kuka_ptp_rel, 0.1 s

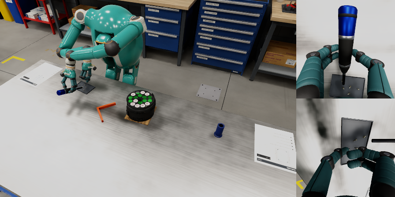R joints 46 33 -57 133 28 -111 83, 331 -80 38, 32 0 -95, 95 -2 32, 0, tips 0 0 145, 12 11 108, -12 11 109. L joints 101 22 -90 86 -119 71 2, 533 -72 103, 46 -3 -89, -4 -100 2, 28, tips 0 23 145, 12 -23 146, -12 -23 146. Torso joints 462. Base. Camera 1305 875 1007, -68 -31 -67, -41 91 -1

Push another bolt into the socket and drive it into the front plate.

R: PTP_REL {A1 -0.02, A2 0.05, A3 0.02, A4 0.01, A5 0.02, A6 0.05, A7 -0.02}
L: PTP_REL {A1 -0.30, A2 -0.31, A3 -0.29, A4 0.42, A5 -0.53, A6 0.09, A7 0.83}
L: GRIP(13.4)
